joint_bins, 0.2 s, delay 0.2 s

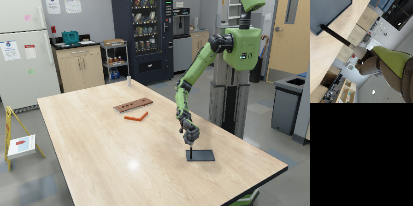R joints -6 37 83 11 -53, 564 -440 150, 82 -57 -3, 57 82 -2, 0, tips 35 64 103, 20 38 67, 5 37 66, -10 35 60. Torso joints 741. Base. Camera 1537 -604 778, -92 2 -40, 4 100 -4

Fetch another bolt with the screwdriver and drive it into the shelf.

129 128 126 129 128 0 128 128 128 128 128 128 128 128 128 128 128 128 128 128 128 128
